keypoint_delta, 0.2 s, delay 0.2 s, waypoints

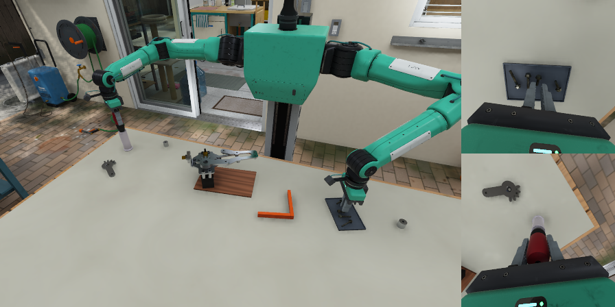R -560 581 1040, 0 100 0, -62 0 78, 37. L 402 714 596, 0 100 1, 10 -1 99, 12. Base. Camera 1510, -2 61 79, 100 3 0

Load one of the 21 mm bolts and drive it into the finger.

R500500499476501531522500474 L499506499500501505499501496 B500500500
